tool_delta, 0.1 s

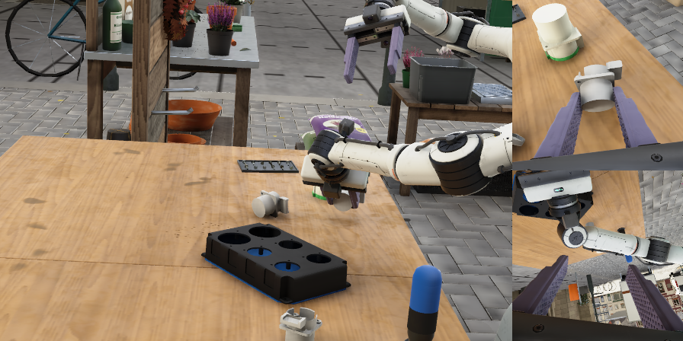R 241 261 1679, -16 53 -83, 87 -32 -38, 80. L 219 552 1742, 24 61 76, 95 0 -30, 42. Base. Camera 1363, 2 27 96, 100 -6 0

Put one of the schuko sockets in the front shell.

R500500500 L522503470499508497490
